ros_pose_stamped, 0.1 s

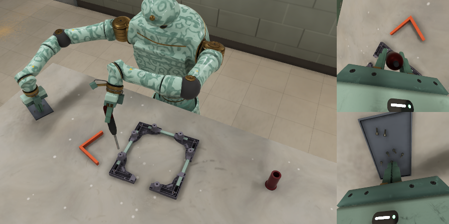R 575 -495 15, -1 0 -100, -94 35 0, 2. L 586 -37 193, 51 -3 -86, -79 -41 -46, 32. Base. Camera 1201 548 1134, -60 -30 -74, -44 90 0
right_pose: {position: {x: 0.5752, y: -0.4947, z: 0.0154}, orientation: {x: 0.570, y: -0.821, z: -0.001, w: 0.003}}
right_gripper: {position: 0.0017}
left_pose: {position: {x: 0.5860, y: -0.0370, z: 0.1930}, orientation: {x: -0.807, y: 0.528, z: -0.228, w: 0.133}}
left_gripper: {position: 0.0316}
base: {forward: 0.0000, left: 0.0000, turn_left: 0.000}

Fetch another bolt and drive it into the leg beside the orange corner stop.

right_pose: {position: {x: 0.5744, y: -0.4944, z: 0.0266}, orientation: {x: 0.571, y: -0.821, z: -0.001, w: 0.003}}
right_gripper: {position: 0.0000}
left_pose: {position: {x: 0.5856, y: -0.0370, z: 0.1941}, orientation: {x: -0.807, y: 0.528, z: -0.229, w: 0.134}}
left_gripper: {position: 0.0216}
